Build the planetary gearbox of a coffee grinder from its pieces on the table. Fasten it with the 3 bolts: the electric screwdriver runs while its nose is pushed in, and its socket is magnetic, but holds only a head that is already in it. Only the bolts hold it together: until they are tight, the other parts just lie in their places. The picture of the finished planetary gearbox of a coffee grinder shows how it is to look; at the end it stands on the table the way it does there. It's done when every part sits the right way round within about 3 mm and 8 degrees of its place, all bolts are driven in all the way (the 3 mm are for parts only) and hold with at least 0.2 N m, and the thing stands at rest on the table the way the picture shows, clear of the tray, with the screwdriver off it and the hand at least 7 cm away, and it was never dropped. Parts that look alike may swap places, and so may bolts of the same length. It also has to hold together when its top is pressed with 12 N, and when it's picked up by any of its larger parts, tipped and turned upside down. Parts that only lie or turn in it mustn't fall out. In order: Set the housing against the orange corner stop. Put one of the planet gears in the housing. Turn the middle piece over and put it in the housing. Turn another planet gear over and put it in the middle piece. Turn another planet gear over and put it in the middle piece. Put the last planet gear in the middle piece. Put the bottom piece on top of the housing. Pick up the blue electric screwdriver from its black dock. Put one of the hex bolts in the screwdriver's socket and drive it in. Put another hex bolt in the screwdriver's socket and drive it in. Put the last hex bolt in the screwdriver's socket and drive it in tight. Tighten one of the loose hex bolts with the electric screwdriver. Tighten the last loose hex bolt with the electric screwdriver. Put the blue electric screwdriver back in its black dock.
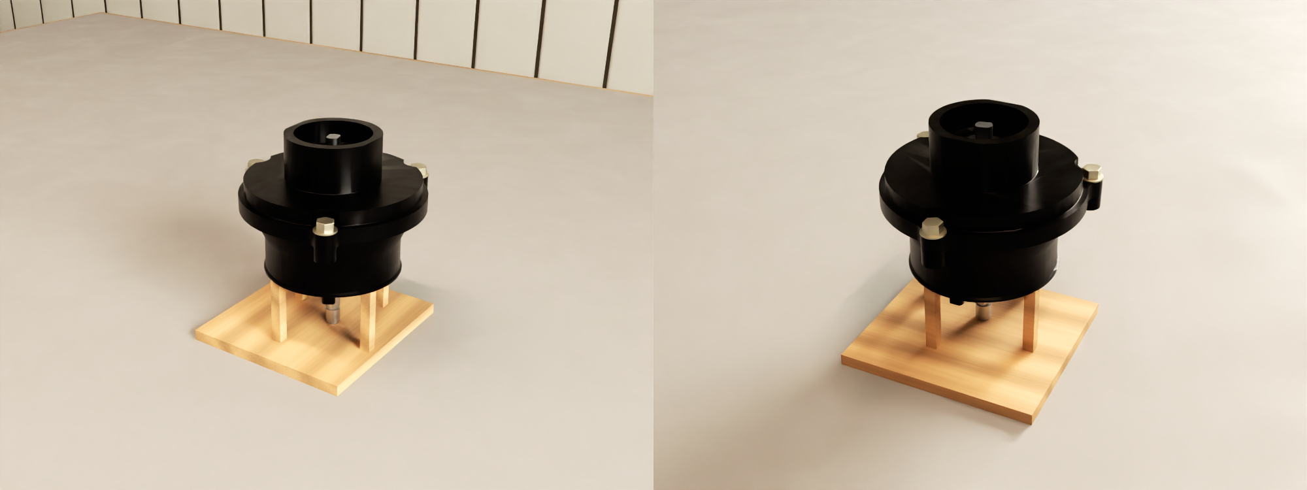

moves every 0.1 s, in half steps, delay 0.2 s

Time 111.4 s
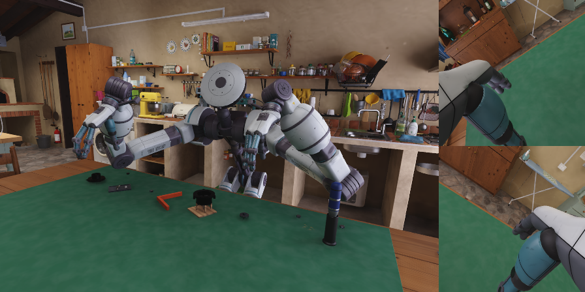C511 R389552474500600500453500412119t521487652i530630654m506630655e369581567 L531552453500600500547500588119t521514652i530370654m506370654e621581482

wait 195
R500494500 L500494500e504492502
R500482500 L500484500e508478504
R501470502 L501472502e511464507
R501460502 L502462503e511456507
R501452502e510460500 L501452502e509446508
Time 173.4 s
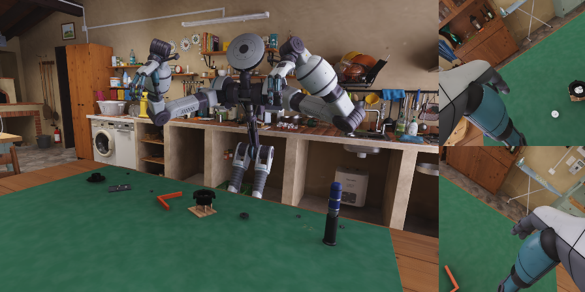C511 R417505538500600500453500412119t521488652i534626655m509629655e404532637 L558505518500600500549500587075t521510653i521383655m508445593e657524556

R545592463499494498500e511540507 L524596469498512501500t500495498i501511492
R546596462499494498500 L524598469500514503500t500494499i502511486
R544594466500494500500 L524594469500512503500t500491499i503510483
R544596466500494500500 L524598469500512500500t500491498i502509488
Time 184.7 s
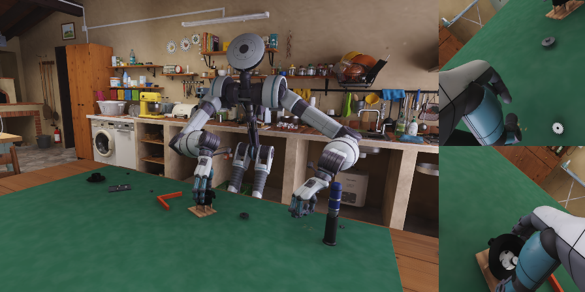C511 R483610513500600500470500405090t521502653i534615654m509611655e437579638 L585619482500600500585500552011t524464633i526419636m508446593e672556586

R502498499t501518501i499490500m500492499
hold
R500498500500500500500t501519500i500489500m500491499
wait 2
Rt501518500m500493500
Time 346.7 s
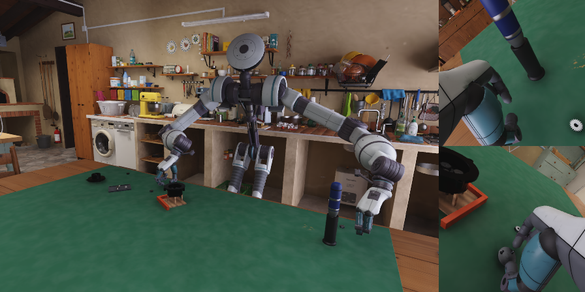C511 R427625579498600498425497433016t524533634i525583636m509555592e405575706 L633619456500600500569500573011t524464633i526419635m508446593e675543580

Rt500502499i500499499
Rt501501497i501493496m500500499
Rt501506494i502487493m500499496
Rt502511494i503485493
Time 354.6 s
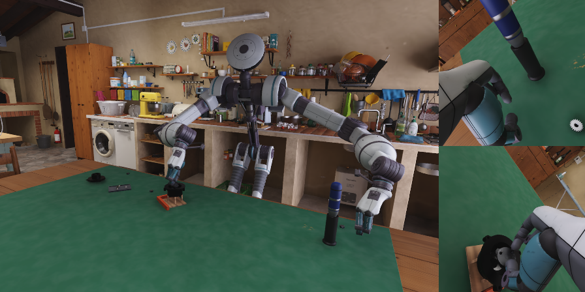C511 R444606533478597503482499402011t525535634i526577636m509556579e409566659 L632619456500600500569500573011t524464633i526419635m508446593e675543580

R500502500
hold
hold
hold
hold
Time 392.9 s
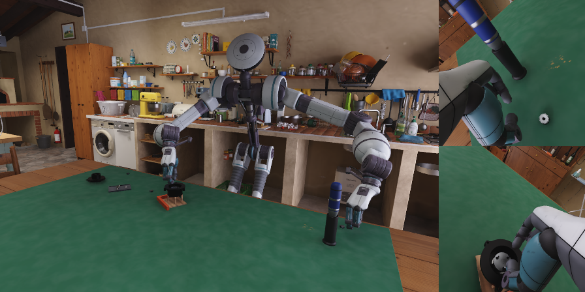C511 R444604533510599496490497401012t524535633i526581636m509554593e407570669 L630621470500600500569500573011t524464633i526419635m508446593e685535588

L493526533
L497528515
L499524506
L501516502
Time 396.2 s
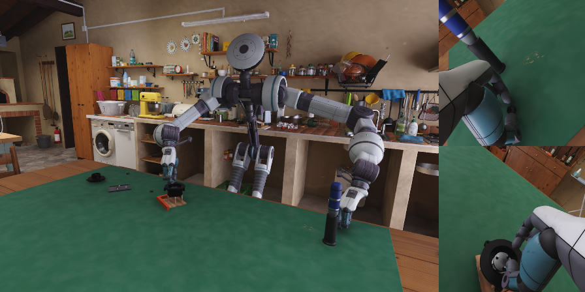C511 R444604533510599496490497401012t524535633i526581636m509554593e407570669 L627629481500600500569500573011t524464633i526419635m508446593e690529592

L502502499
L502504499
L500504500
L500500500
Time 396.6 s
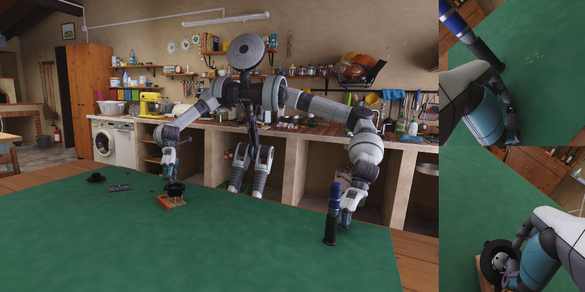C511 R444604533510599496490497401012t524535633i526581636m509554593e407570669 L627629481500600500569500573011t524464633i526419635m508446593e690529592

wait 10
Lt500497500i500502500
L500498500t500495500i500505500
hold
L500498500i500505500
Lt500498500i500505500
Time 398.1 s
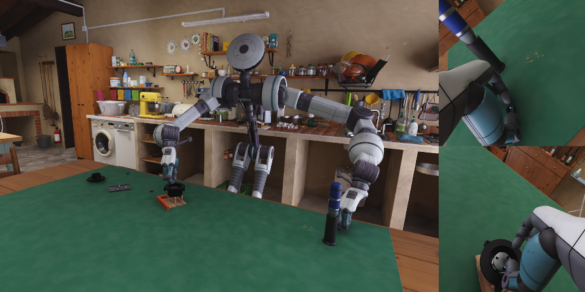C511 R444604533510599496490497401012t524535633i526581636m509554593e407570669 L627630481500600500569500573009t524463633i526420635m508446593e690529592

Li500505500
Lt500502500i500501500
L500500500t500500499i500502498m500500498
Lt501498498m500500496
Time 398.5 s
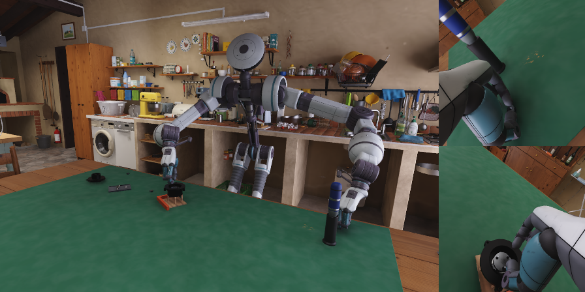C511 R444604533510599496490497401012t524535633i526581636m509554593e407570669 L627629481500600500569500573003t524459633i527426636m508446593e690529592

Lt501496499i501504499
Lm500500496
Lm500500496
hold
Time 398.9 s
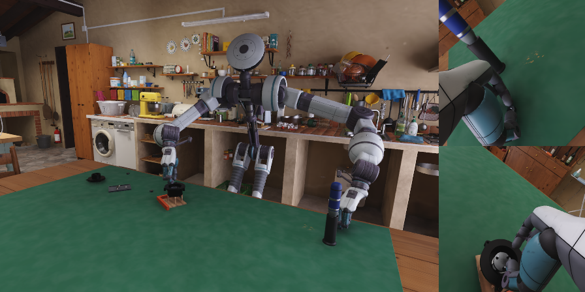C511 R444604533510599496490497401012t524535633i526581636m509554593e407570669 L627629481500600500569500573003t524460633i527427635m508446589e690529592

Lm500500497
hold
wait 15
Le499486493
Le499476486
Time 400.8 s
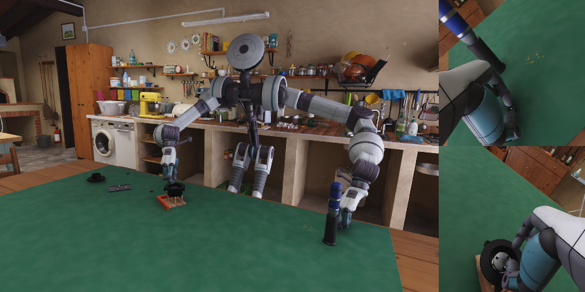C511 R444604533510599496490497401012t524535633i526581636m509554593e407570669 L627629481500600500569500573002t524460633i527427636m508446585e690529592

Le497476487
Li500503498m500499499e499480488
Lt501496498e497484490
Ri500499499 Lt501494498i501505498m500499498e498484491
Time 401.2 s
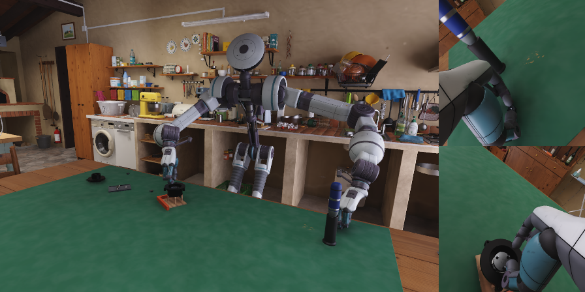C511 R444604533510599496490497401012t524535633i526581636m509554593e407570669 L627629481500600500569500573002t524460633i527427636m508446585e689525590

R498490497500502497500 L500492500m500500497
R496492498501504492500 L500478500t501493498i501506498
R490474490501508484500 L500450500m500500497
R484464489503512478500 L500424500
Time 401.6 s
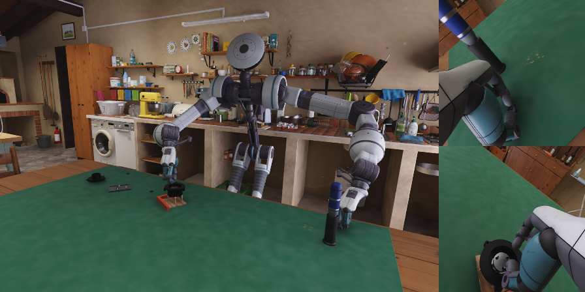C511 R444604533511599497489498401012t524535633i526581635m509554593e408570669 L627629481500600500569500573003t525459633i527427636m508445582e689521589

R480456488505516474500 L502404499m500499498
R479456486505516471500 L500396500
R478452484505518468500 L500392500
R478450484505518468500 L500392500
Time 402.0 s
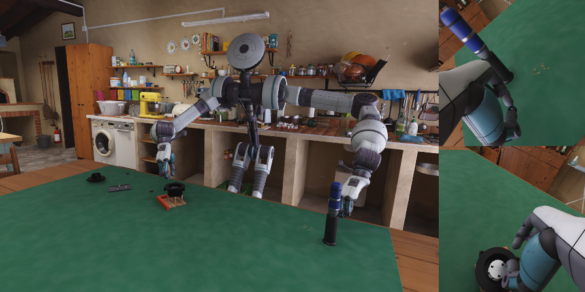C511 R442597531525597497481502402012t524535633i526581635m509554593e407569668 L627614481500600500569500573003t525459634i527427636m508445579e692509589

R479450483504518466500 L502392499
R481450485504518466500 L500392500
R478450484504520466500 L499392498
R479450483505520468500 L499392498
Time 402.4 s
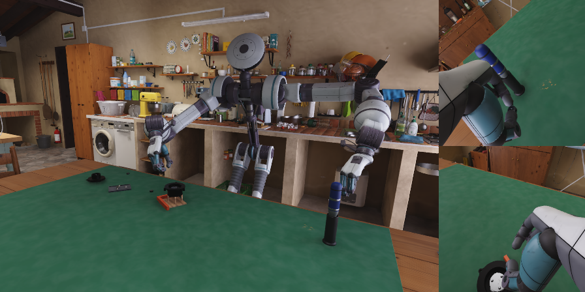C511 R438586527547588495470511405012t524535633i526581635m509554593e407567665 L628591481500600500569500573003t525459634i527427636m508444579e693489590

R481452485505518468500 L494400499501500502500
R481450485504518466500 L486414501501502504500
R481452485504518466500 L462434504503502510500
R482454486505518468500 L441448505505504516500
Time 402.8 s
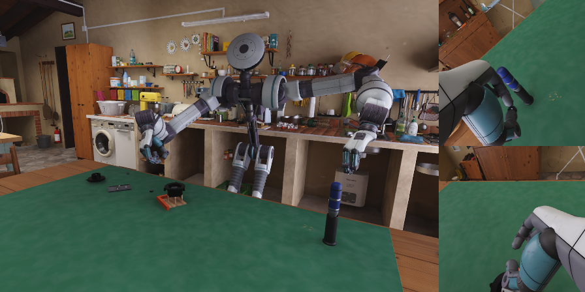C511 R435576524564576491462522410012t524535633i526581635m509554593e408567662 L627571481500600500569500573003t525459634i527427636m508444579e692475594

R482456486505518471500 L419466507506506521500
R480456488505518468500 L404480506507506525500t500494497
R482452486504518466500e498498491 L397486507508506527500
R481452485504518466500 L397488507506508528500
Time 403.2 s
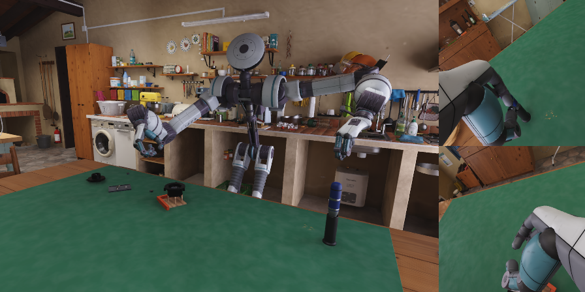C511 R431564521580557482456536417012t524535633i526581635m509554593e409566659 L615557483489599503571506571003t525459634i527427636m508444579e693477594

R481452485505520468500 L397488507505508526500
R482450486505520468500 L398486506505506526500
R485454487504518466500 L397488507506506528500
R485454487504518466500 L397486507506508528500
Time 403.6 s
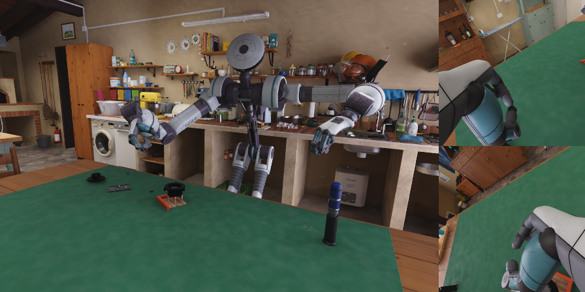C511 R428553517589537472456550425012t524535633i526581635m509554593e409566657 L592553485471595509572516567003t524459633i527427636m508444579e692498589

R486454485504518466500 L397486507506508528500
R486454485504518466500 L395486508505506526500e451586467
R501462482504516472500 L395488508505506526500
R520468477502512480500 L397486507506506528500
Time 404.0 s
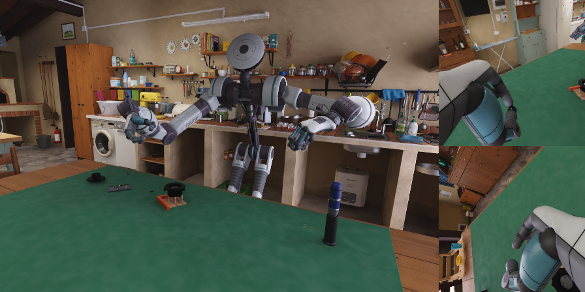C511 R425543514591518462460561432012t524535633i526581635m509554593e411567655 L572550486456589514572525565003t524459633i527427636m508444579e684523582

R542480470503508488500 L397490507506506528500e440576468
R556488464501506492500 L397490504505506529500
R552496470 L397488504505508526500
R540498479 L395486505505506526500e424566473
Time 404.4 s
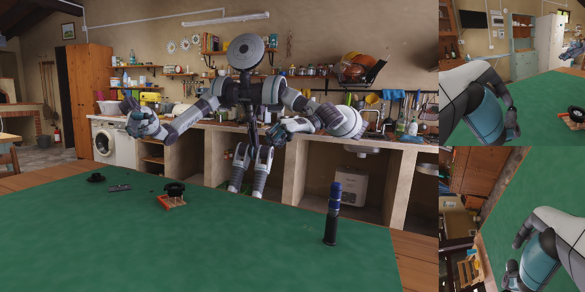C511 R428534509588502453465570438012t524535633i526581635m509554593e414567651 L546547489439576522568537563003t524459633i527427636m508444579e672540575

R518498491 L394486507506506528500
L392488508506506528500
L397490507505506526500e414560481
L401488506504506525500
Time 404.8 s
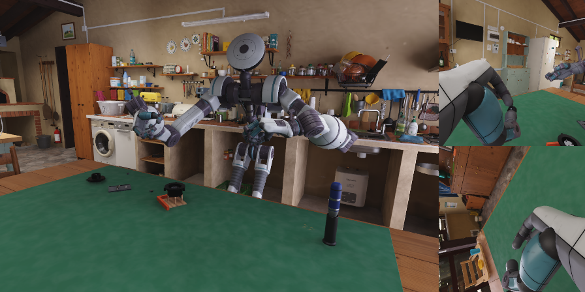C511 R436533503588500452466571438012t524535633i526581635m509554593e418568647 L523543490427562528564547561003t524459633i527427636m508444579e655554568

L401490506505506526500
L398492508505506526500
R500502500 L395490508505506526500e395552495
L395488508505506526500
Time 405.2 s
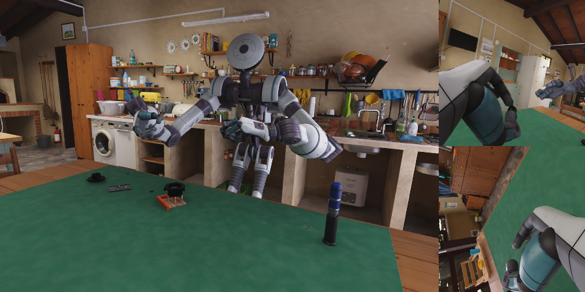C511 R436533504588500452466571438012t524535633i526581635m509554593e418568647 L501540492418546535557556560003t524459633i527427636m508444579e635567565

L395488508508506527500
L394488507508504527500
L392490508505504526500
L392492508505506526500e370524515
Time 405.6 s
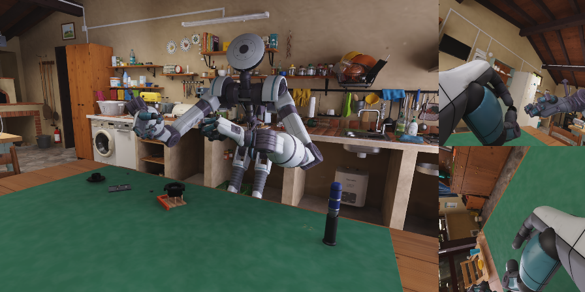C511 R436533503588500452466571438012t524535633i526581635m509554593e418569647 L479537494413528541549563560003t524459633i527427636m508444579e611577564

L399490507507506525500
L408490506506504524500
L431494506503502518500e421498509
L454494506503502510500
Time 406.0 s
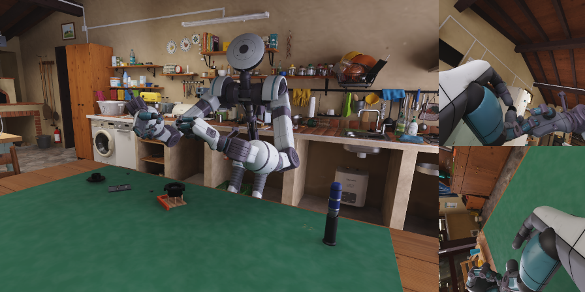C511 R436533503588500452466571438012t524535633i526581635m509554593e418569647 L456534496412509546539569561003t524459633i527427636m508444579e583582567

L480496500
L493500501501500502500
hold
hold
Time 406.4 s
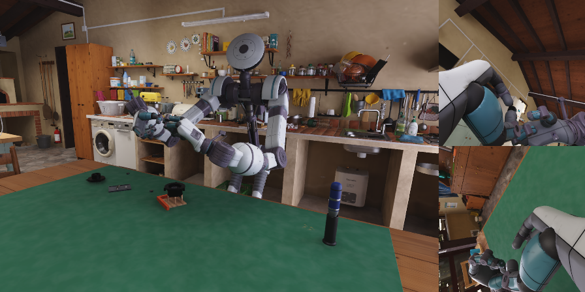C511 R436534504588500452466571438012t524535633i526581635m509554593e418569647 L445532497412500548534570562003t524459633i527427636m508444579e570581569

hold
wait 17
Lt501494498
hold
hold
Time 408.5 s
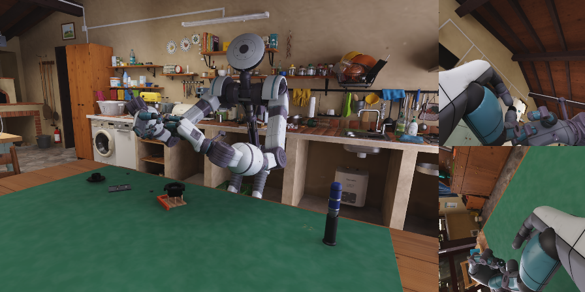C511 R436533504588500452466571438012t524535633i526581635m509554593e418569647 L445532497412500548534570562003t524459633i527427636m508444579e570581569

Lt501494497
hold
hold
hold
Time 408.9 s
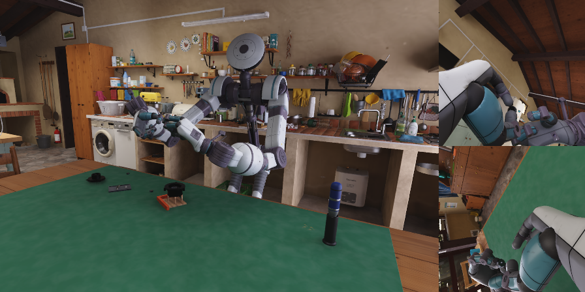C511 R436533504588500452466571438012t524535633i526581635m509554593e418569647 L445532497412500548534570562003t524459634i527427636m508444579e570581569

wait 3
R503500498
R509500495
R517498489
R525498486
